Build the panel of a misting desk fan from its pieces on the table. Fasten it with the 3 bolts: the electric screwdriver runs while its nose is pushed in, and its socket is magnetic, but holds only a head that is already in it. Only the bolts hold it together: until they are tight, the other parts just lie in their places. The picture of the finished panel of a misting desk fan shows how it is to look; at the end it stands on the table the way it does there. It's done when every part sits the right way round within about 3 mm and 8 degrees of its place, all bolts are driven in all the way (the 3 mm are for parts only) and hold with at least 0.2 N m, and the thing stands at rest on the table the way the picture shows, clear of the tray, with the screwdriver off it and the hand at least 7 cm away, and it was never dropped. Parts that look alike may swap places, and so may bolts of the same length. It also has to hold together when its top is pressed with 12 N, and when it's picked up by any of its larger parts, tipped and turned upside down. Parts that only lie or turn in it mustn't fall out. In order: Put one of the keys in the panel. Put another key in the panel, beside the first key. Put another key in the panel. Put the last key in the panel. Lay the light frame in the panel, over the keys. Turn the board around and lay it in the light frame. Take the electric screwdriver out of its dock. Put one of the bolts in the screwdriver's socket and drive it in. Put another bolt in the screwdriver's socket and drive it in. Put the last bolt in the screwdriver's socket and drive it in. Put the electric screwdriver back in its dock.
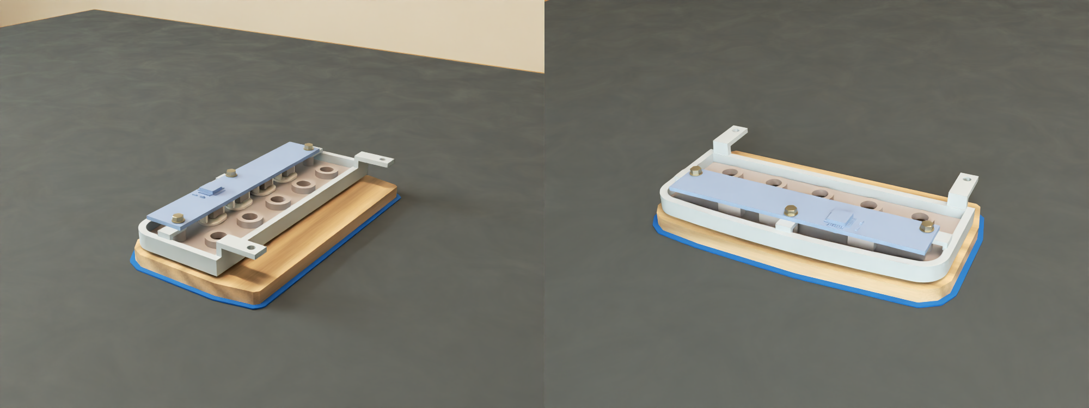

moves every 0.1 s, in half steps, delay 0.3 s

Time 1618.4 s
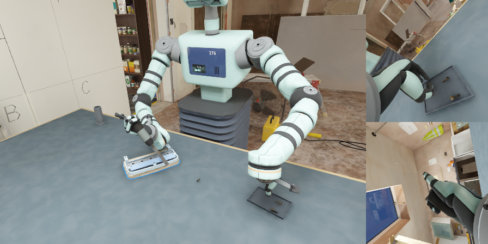C526 R456569413517408465419507441000t561577565i517531573m504523562e445594507 L562627383505600504448506415002t515472591i515450592m505464563e591563414

L502510496502514496500e476508499
L502510500500506498500
hold
hold
hold
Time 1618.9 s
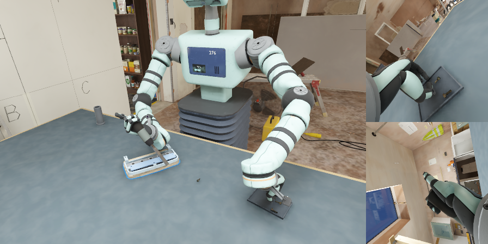C526 R456569413517408465419507441000t561577565i517531573m504523562e445594507 L564629380510599509430513430002t515472591i515450592m505464563e585563413

hold
L500498502
hold
L500496504
hold
hold
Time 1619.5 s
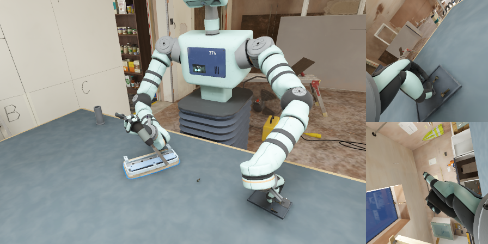C526 R456569413517408465419507441000t561577565i517531573m504523562e445594507 L564631379510599509430513430002t515472591i515450592m505464563e584564413

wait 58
L504498502
L510504501500498500500e492498501
L512510501498496500500
L512512499498494500500
L508512501
L502506502
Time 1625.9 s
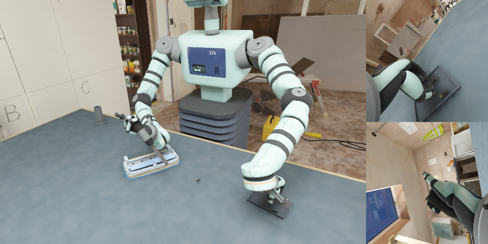C526 R456569413517408465419507441000t561577565i517531573m504523562e445594507 L565632379510599509430513430002t515472591i515450592m505464563e584564413

hold
L500498504
hold
Lt500501501
hold
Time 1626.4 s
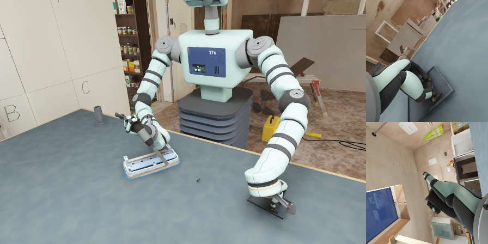C526 R456569413517408466419507441000t561577565i517531573m504523562e445594507 L567635379509599509432513428002t515471590i515450592m505464563e583566414

hold
Lt500500501i500501500
Lt500499500i500503499m500499499
Lt501496499i501505498m500500498
Lt501495498i501506497m500500497
Lt501495498m500500497
Lt500496499m500500497
Lt500496499i501503499m500500497
hold
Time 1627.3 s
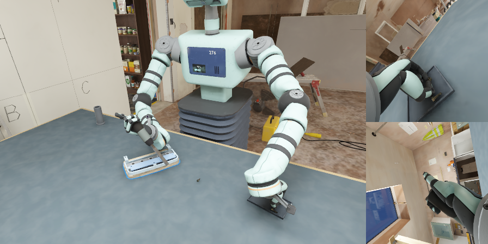C526 R456569413517408465419507441000t561577565i517531573m504523562e445594507 L567635379509599509432513428000t515468589i516454590m505464561e583566414

Li501504498m500500497
Lt500496498i500505498
Lm500500498
Lm500500498
Lm500499498
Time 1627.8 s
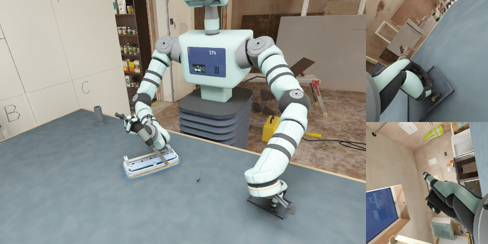C526 R456569413517408465419507441000t561577565i517531573m504523562e445594507 L567635379510599509432513428000t515466589i516454590m505464556e583566414

hold
Lm500499499
hold
hold
hold
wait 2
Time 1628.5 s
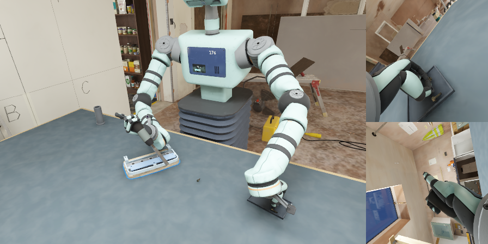C526 R456569413517408465419507441000t561577565i517531573m504523562e445594507 L567635379510599509432513428000t515466589i516455591m505462553e583566414

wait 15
Lt501496499
hold
hold
hold
L500494504
L500490504i501505497
L498488502498496502500
L496484504496492502500
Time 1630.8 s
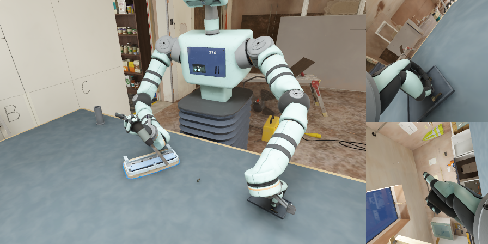C526 R456569413517408465419507441000t561577565i517531573m504523562e445594507 L567635379510599509432513428000t515466589i516455591m505462553e583566414

L496480504496490502500
L494478503494484501500
L488476503492478503500
L486474502492474503500
L483472504492472503500
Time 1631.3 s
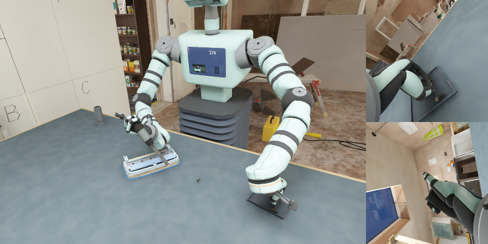C526 R456569413517408466419507441000t561577565i517531573m504523562e445594507 L566632379508599507436511424000t516466590i516455591m505462553e585564413

L481470504489468505500
L480472502489466505500
L482472502492466503500
L482472502494466503500
L482474502494466503500e508482497
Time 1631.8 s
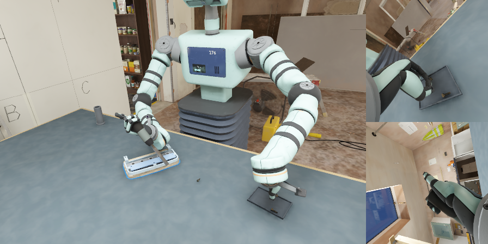C526 R456569413517408465419507441000t561577565i517531573m504523562e445594507 L562626378504600499457501410000t516466590i516455591m505462553e590559412

L479476504494466503500
L482474502496466504500
L482476502498466504500
L482480502498466504500
L480484502498466504500
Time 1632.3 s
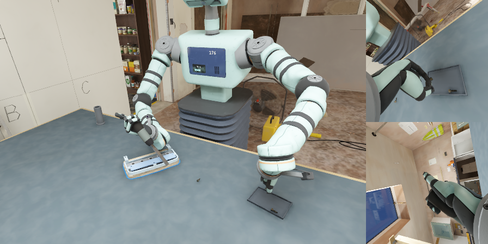C526 R456569413517408465419507441000t561577565i517531573m504523562e445594507 L556620378503600493489493401000t516466590i516455591m505462553e594554412

L480488502500466504500
L480490502502464504500
L480494502502464504500
L480496502502466502500t500497498
L478494502504466502500
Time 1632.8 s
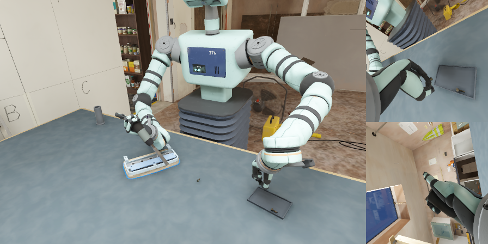C526 R456569413517408465419507441000t561577565i517531573m504523562e445594507 L551616378502600492522491403000t516466590i516455591m505462553e597552412

L478494502506466505500
L479496504506466505500t500495498i501505497
L479498504506466505500
L480498502508466505500
L480496502510468505500
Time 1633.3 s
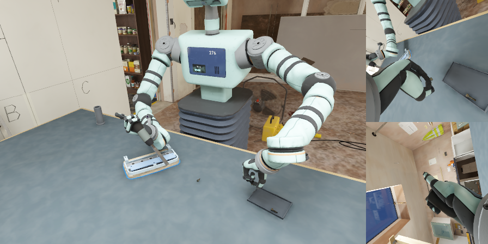C526 R456569413517408465419507441000t561577565i517531573m504523562e445594507 L545615377502600496553496415000t515466590i516455591m505462553e599553413

L479496504510468505500t500496498
L477496504511468505500
L477496504514468504500
L477496506514468504500
L477496506513468506500e501518506
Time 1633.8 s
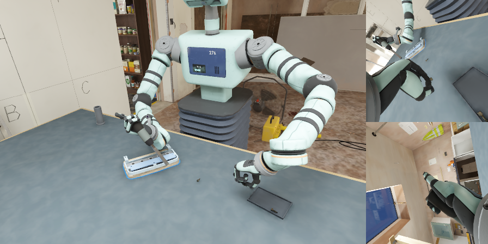C526 R456569413517408465419507441000t561577565i517531573m504523562e445594507 L539615377498600504577504437000t515466590i516455591m505462553e601555414

L479496504513468506500
L481498506515470506500e501524508
L479496506517470506500
L479496504517470506500e499526508
L479498504517472506500
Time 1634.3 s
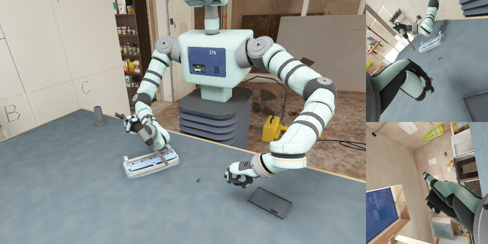C526 R456569413517408466419507441000t561577565i517531573m504523562e445594507 L532615378491598516593514465000t515466590i516455591m505462553e602558415

L479496506519472506500
L479496506520472504500
L479498508520472504500e499524510
L479498508519474506500
L479498508521474508500
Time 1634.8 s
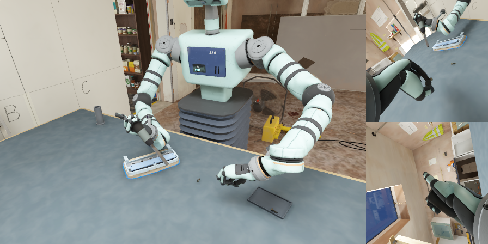C526 R456569413517408465419507441000t561577565i517531573m504523562e445594507 L526615379480593529597522495000t515466590i516455591m505462553e603563417

L481500508521474506500
L481500506523474507500
L481500506523474507500e499528512
L481502508523474507500
L481504510523476507500
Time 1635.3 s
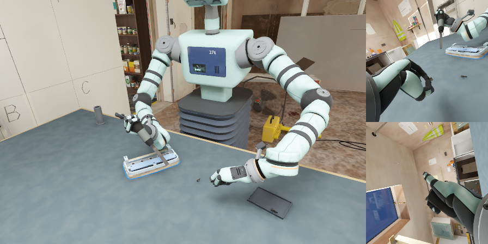C526 R456569413517408465419507441000t561577565i517531573m504523562e445594507 L520616381466585541594525525000t515466590i516455591m505462553e604568420

L483502508523476507500
L483502508523476507500
L483504510523476507500
L483504510523476507500
L483500508523476507500
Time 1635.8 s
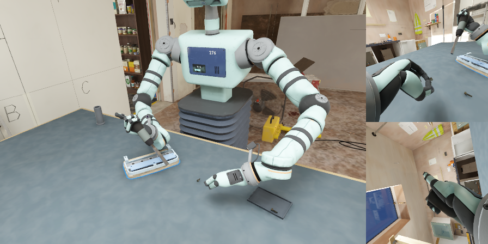C526 R456569413517408465419507441000t561577565i517531573m504523562e445594507 L515617382451572549583521552000t515466590i516455591m505462553e605573422

L487498509523476507500e500522514
L487500509523478507500
L489502509521480508500
L489504507517484508500
L491506505513486506500
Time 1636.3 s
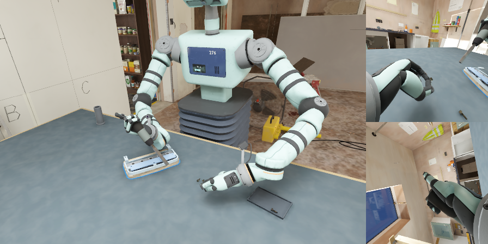C526 R456569413517408465419507441000t561577565i517531573m504523562e445594507 L510618384435556551567510573000t515466590i516455591m505462553e606577425

L493506505512488503500
L495506506508492503500
L497506506
L500504504
hold
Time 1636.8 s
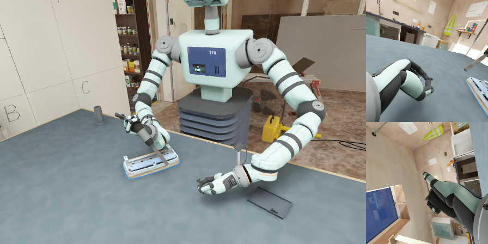C526 R456569413517408465419507441000t561577565i517531573m504523562e445594507 L507620385425544549555501584000t515466590i516455591m505462553e607580428

hold
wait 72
L498496504
L495494506502502500500
L491492509504504498500
L481492512505508494500
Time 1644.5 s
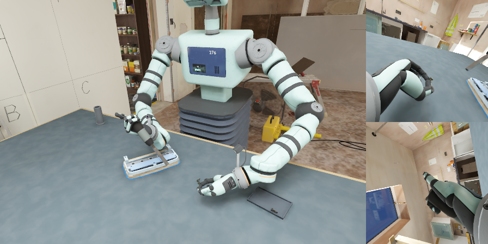C526 R456569413517408465419507441000t561577565i517531573m504523562e445594507 L507621385424543548554500584000t515466590i516455591m505462553e606582429

L472490517507512491500
L463488522509516489500
L455488525511520487500
L449488529514524485500
L449486529514524483500
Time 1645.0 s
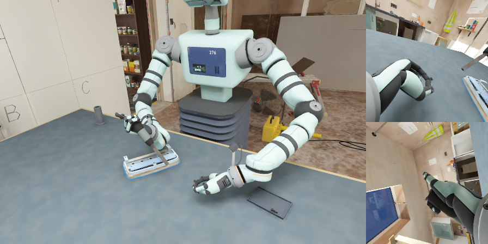C526 R456569413517408465419507441000t561577565i517531573m504523562e445594507 L503620388428543555558494581000t515466590i516455591m505462553e603579425

L453486527512522485500
L459488526509518487500
L470490521507514489500
L478490516505510492500
L485490512502506496500
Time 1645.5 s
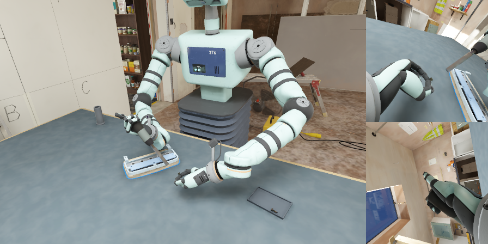C526 R456569413517408465419507441000t561577565i517531573m504523562e445594507 L490618395448543573572476565000t515466590i516455591m505462553e588573418

L489490509
hold
hold
L502496502500500500500
hold
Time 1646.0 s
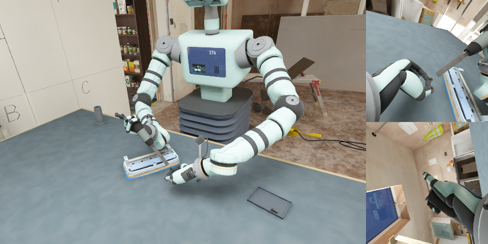C526 R456569413517408466419507441000t561577565i517531573m504523562e445594507 L484616399457543579575469558000t515466590i516455591m505462553e581571416

hold
hold
hold
L500496504
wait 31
Lt501496499
hold
hold
Lt501496498
Li501506496
hold
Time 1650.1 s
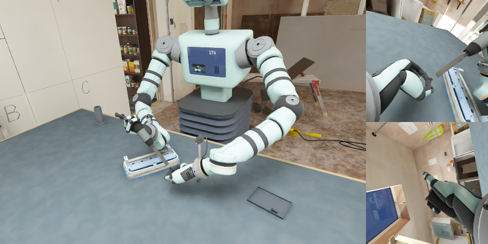C526 R456569413517408465419507441000t561577565i517531573m504523562e445594507 L484616399457543579575469558000t515466590i516455591m505462553e581571416

hold
hold
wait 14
L500496502502500502500
L500496502501500506500
L502496504503500512500e494530515
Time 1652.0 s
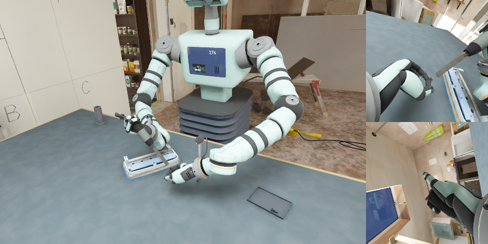C526 R456569413517408465419507441000t561577565i517531573m504523562e445594507 L484616399457543579575469558000t515466590i516455591m505462553e581571416

L502496504506500519500
L500498504504500517500e490536519
L500498504503500510500
L500496504
L500496504500500502500t500496498
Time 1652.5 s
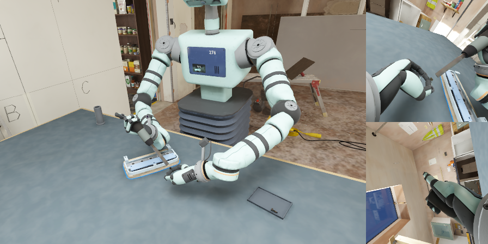C526 R456569413517408466419507441000t561577565i517531573m504523562e445594507 L484616399453535581578475557000t515466590i516455591m505462553e581576419

hold
hold
hold
hold
hold
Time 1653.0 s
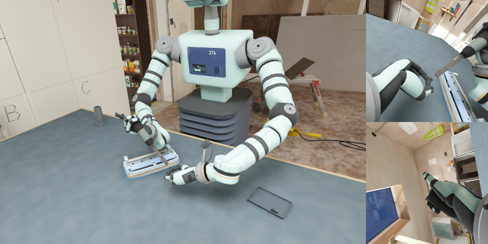C526 R456569413517408466419507441000t561577565i517531573m504523562e445594507 L484616399452533581579477557000t515466590i516455591m505462553e580579421

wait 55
L500496502498500496500
L500494502497500492500
L502494504495500487500
L502494504494500485500
L502494502494502485500
L500496502497502490500
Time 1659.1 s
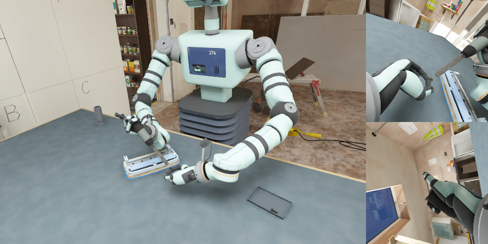C526 R456569413517408465419507441000t561577565i517531573m504523562e445594507 L484616399453536581578475557000t515466590i516455591m505462553e580578420

L500496502498500496500
hold
hold
hold
hold
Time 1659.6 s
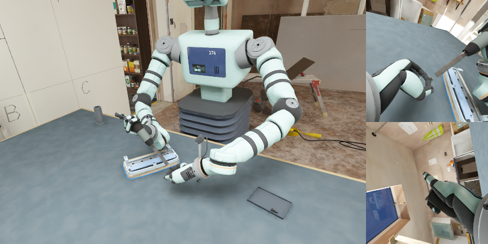C526 R456569413517408465419507441000t561577565i517531573m504523562e445594507 L484616399457543579576470557000t515466590i516455591m505462553e581574417

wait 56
L498494504
L496492504
L495488506502502498500
L495488508502504498500
L495488506502504498500
L495490506504504498500
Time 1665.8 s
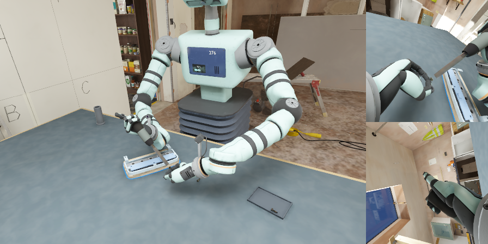C526 R456569413517408465419507441000t561577565i517531573m504523562e445594507 L484615399457543580576469557000t515466590i516455591m505462553e581574417

L495492506502502500500
L497492506498498502500
L497492506494494503500t500496498
L499494506494492503500
L500494504494492503500
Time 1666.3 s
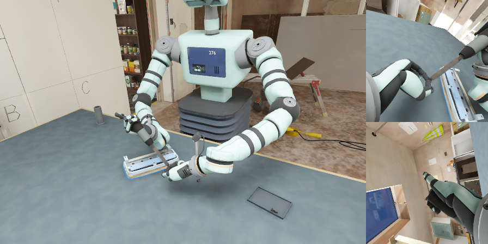C526 R456569413517408465419507441000t561577565i517531573m504523562e445594507 L483614400460541582577467555000t515466590i516455591m505462553e578573417

L500494504
hold
hold
hold
hold
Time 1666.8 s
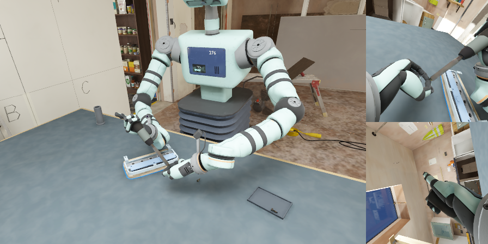C526 R456569413517408465419507441000t561577565i517531573m504523562e445594507 L483613400454544577575472560000t514466590i516455591m505462553e582573417

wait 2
Lt501497498i501505497
L502498502t501497499i501504498
L504500500502502500500t501498499
L508504499502504498500i501503498
L508508497502504496500m500500501
L506508497502504498500i500503498
L504504498502502498500
Lt500498499m500500501
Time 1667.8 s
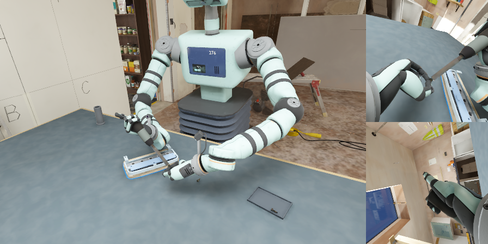C526 R456569413517408465419507441000t561577565i517531573m504523562e445594507 L483614400456543579576471559000t515466590i516455591m505462553e582573417

L502498504
Lm500500501
hold
Li500502498m500500501
hold
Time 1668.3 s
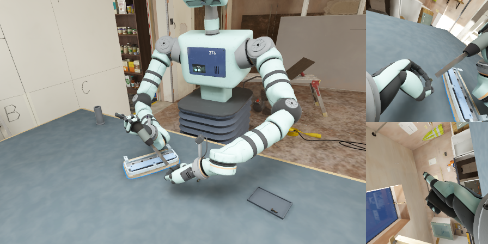C526 R456569413517408465419507441000t561577565i517531573m504523562e445594507 L484616399458542580576469557000t515467590i516455591m505463554e580574417

hold
hold
hold
hold
hold
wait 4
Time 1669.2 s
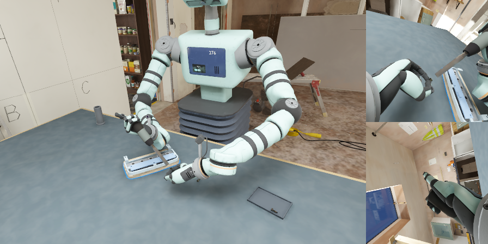C526 R456569413517408465419507441000t561577565i517531573m504523562e445594507 L485616399458542580576469557000t515466590i516455591m505463555e580574417

hold
hold
hold
hold
hold
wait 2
